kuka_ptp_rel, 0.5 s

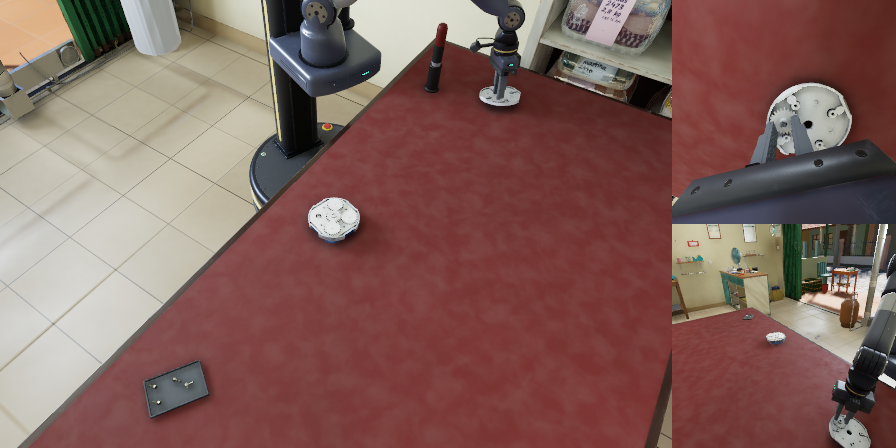R joints -41 52 69 -13 52 167, 518 341 50, 21 -5 -98, -85 48 -21, 22. Torso joints 430. Base. Camera 1285 -748 966, -52 34 -78, 55 84 0

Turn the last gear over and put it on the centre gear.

PTP_REL {A1 0.15, A2 1.23, A3 -0.29, A4 -0.15, A5 -0.94, A6 0.11}
